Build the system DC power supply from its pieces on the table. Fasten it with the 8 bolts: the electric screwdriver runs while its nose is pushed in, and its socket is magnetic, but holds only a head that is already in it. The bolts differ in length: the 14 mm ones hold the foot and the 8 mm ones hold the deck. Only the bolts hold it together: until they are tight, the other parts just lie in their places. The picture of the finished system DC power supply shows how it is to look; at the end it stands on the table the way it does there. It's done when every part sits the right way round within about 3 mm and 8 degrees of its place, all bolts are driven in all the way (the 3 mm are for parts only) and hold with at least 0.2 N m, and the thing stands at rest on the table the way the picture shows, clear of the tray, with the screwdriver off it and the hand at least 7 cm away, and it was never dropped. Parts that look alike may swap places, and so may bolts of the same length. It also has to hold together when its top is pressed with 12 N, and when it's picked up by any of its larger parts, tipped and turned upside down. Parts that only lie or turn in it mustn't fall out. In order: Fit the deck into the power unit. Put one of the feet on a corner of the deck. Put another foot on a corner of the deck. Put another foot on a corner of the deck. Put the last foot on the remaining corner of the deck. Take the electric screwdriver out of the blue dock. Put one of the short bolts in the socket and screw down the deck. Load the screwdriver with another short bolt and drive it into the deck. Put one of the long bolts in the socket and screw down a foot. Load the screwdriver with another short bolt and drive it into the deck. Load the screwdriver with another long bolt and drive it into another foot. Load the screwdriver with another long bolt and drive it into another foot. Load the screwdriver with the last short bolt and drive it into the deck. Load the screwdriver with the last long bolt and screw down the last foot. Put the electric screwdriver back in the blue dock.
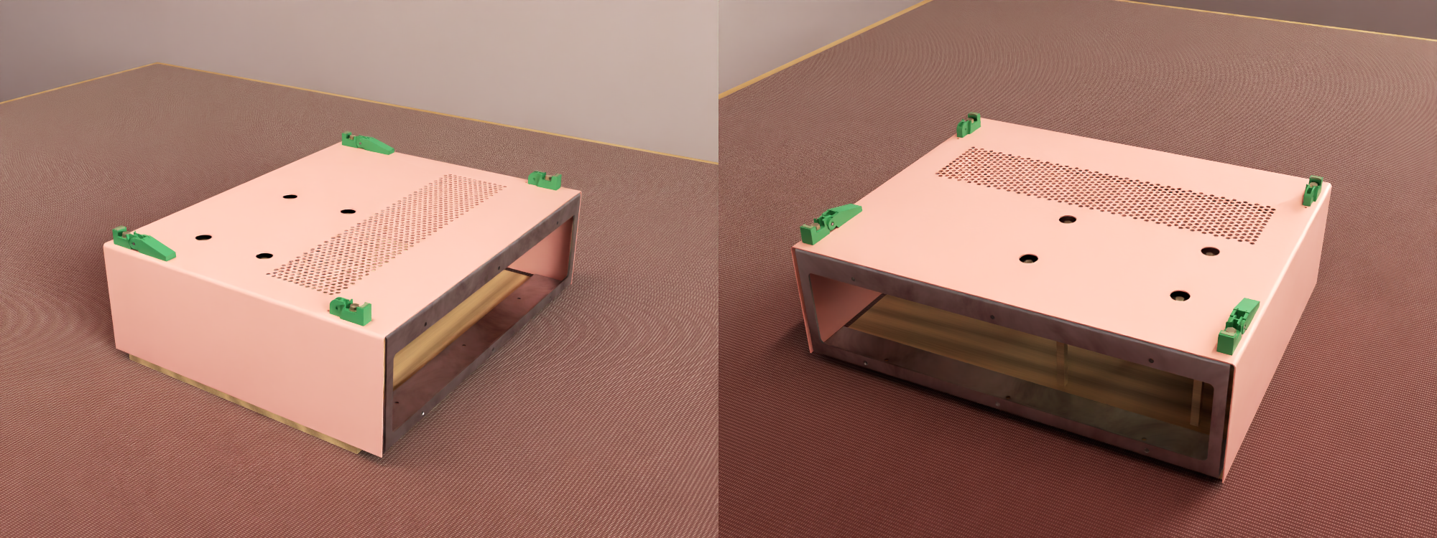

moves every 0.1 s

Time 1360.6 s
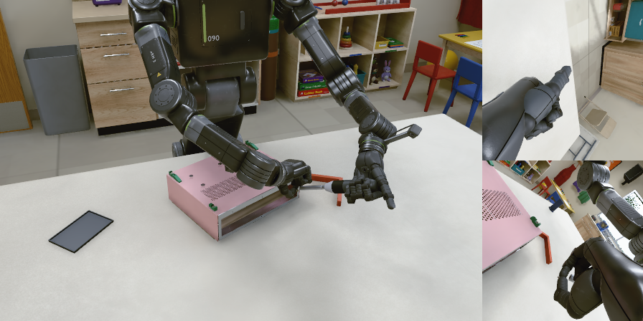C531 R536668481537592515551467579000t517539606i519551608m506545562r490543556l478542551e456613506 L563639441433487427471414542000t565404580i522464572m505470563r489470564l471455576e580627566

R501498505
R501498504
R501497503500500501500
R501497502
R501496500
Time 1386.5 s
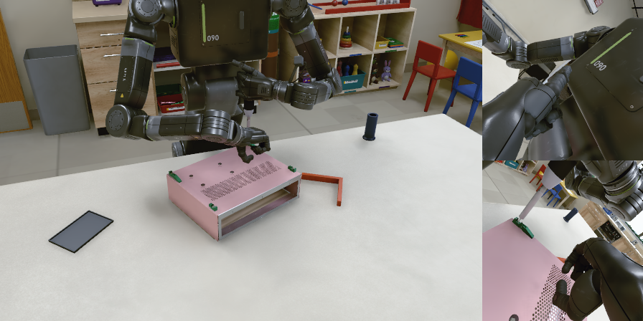C531 R509666522524596513567474569003t517534606i518560607m507543574r490541566l478539560e417640530 L498618573447496585585507553000t565404580i522464571m505470562r489470564l471455576e575642612

L501500499
hold
L501499501
L500499501
L499499502
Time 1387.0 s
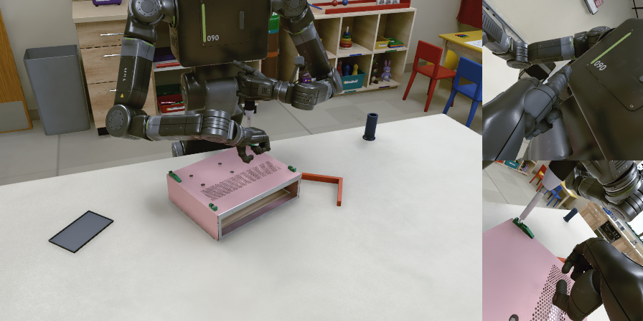C531 R509666522524596513567474569003t517534606i518560607m507543574r490541566l478539560e417640530 L499618572447496585585507553000t565404580i522464571m505470562r489470564l471455576e576642613

hold
L498500500
L498500498
hold
L500499498
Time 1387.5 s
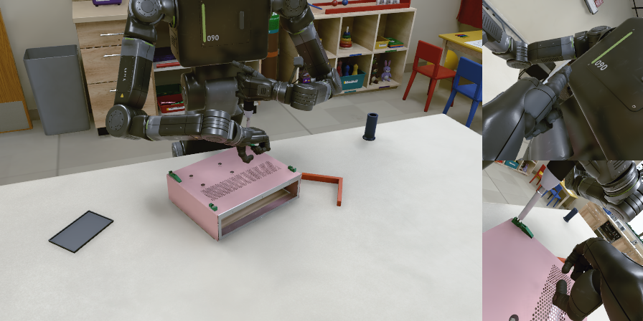C531 R509666522524596513567474569003t517534606i518560607m507543574r490541566l478539560e417640530 L498619572447496585585507553000t565404580i522464571m505470562r489470564l471455576e575642612

L502499498
L502499500
L502500502
L500500503
L499499502
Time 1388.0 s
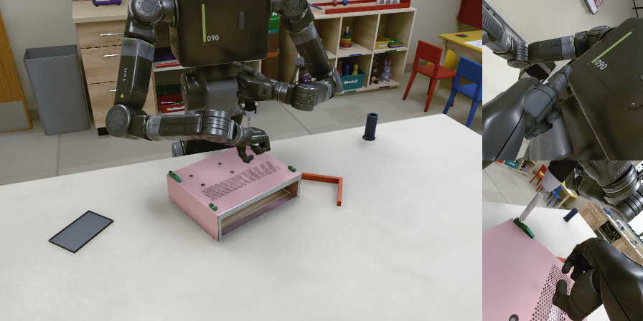C531 R509666522524596513567474569003t517534606i518560607m507543574r490541566l478539560e417640530 L499619573447496585585507553000t565404580i522464571m505470562r489470564l471455576e576642613

L497499501
L497499500
L497499498
L499499497
L501500497
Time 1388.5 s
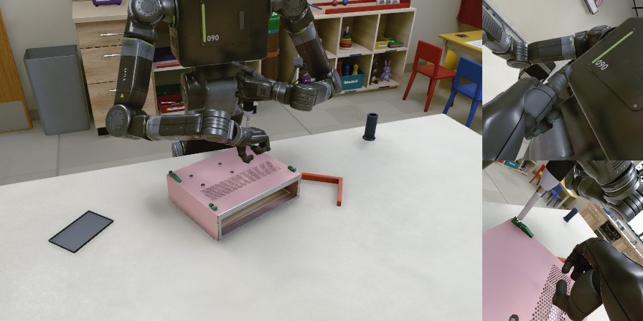C531 R509666522524596513567474569003t517534606i518560607m507543574r490541566l478539560e417640530 L498619572447496585585507553000t565404580i522464571m505470562r489470564l471455576e575642612

L502500498
L502499500
L500499502
hold
hold
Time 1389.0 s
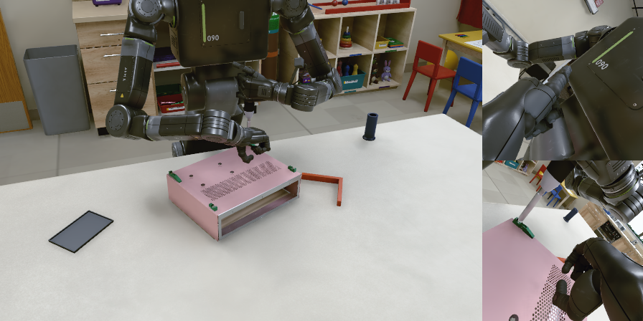C531 R509666522524596513567474569003t517534606i518560607m507543574r490541566l478539560e417640530 L499619572447496585585507553000t565404580i522464571m505470562r489470564l471455576e575642613

hold
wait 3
Le520489494
hold
hold
hold
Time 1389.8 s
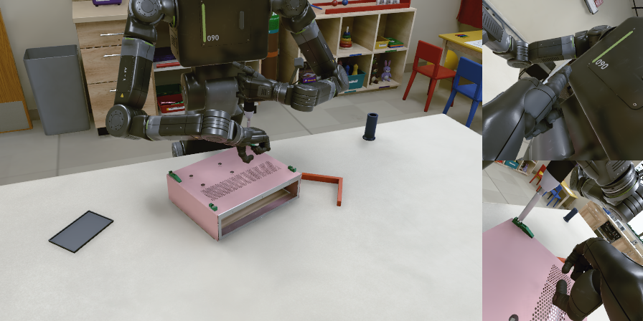C531 R509666522524596513567474569003t517534606i518560607m507543574r490541566l478539560e417640530 L499619572447496585585507553000t565404580i522464571m505470562r489470564l471455576e580639611

hold
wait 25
L499500500
L499501500
L499501500
L499501500
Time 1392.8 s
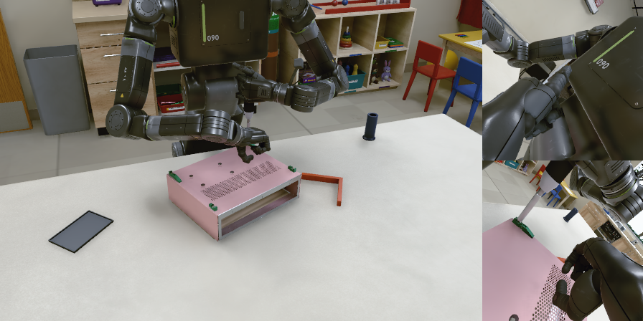C531 R509666522524596513567474569003t517534606i518560607m507543574r490541566l478539560e417640530 L498620572447496585585507553000t565404580i522464571m505470562r489470564l471455576e580640611

L499501499
L500499500
hold
hold
Li500499496
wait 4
L500499499
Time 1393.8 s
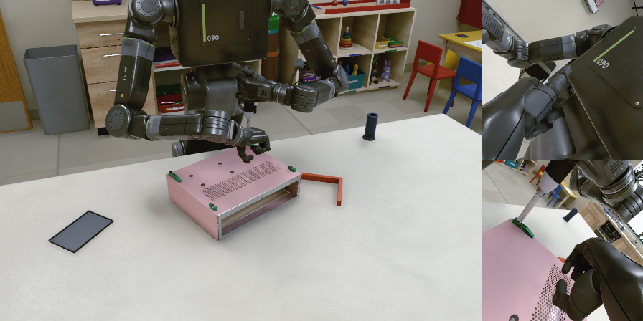C531 R509666522524596513567474569003t517534606i518560607m507543574r490541566l478539560e417640530 L498620572447496585585507553000t565404580i522464571m505470562r489470564l471455576e580640611

hold
L499500500
L498500501
L498500500
L498500499
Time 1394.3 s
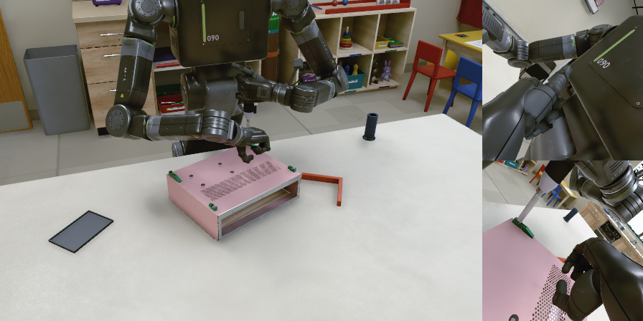C531 R509666522524596513567474569003t517534606i518560607m507543574r490541566l478539560e417640530 L498620572447496585585507553000t565404580i522464571m505470562r489471564l471455576e580640611

L499500498
L501500498r500498496
L502499499
L502499501
L500500502
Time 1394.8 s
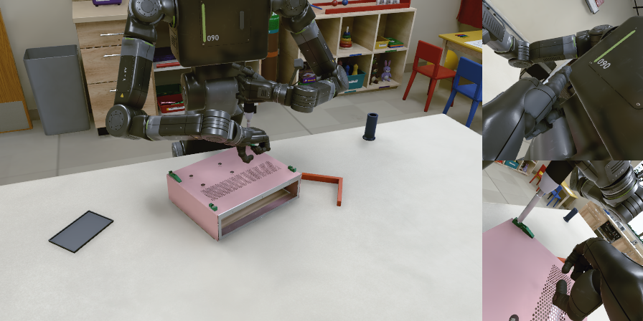C531 R509666522524596513567474569003t517534606i518560607m507543574r490541566l478539560e417640530 L498620572447496585585507553000t565404580i522464571m505471562r489471564l471455576e580640611

L498500502i500499496
L497499500
L497499498
L499499497
L501499497
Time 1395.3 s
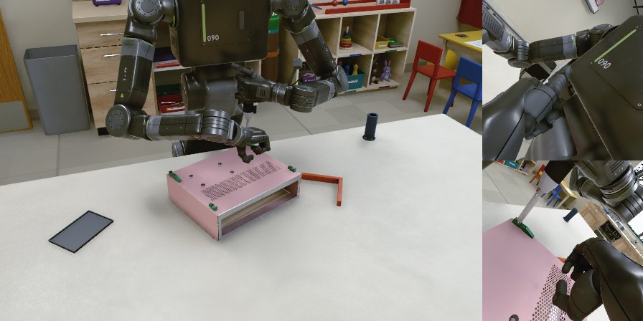C531 R509666522524596513567474569003t517534606i518560607m507543574r490541566l478539560e417640530 L498620572447496585585506553000t565404580i522464571m505471562r489471564l471455576e580640611

L503499499
L502499502
L500500503
L498500503
L497499501
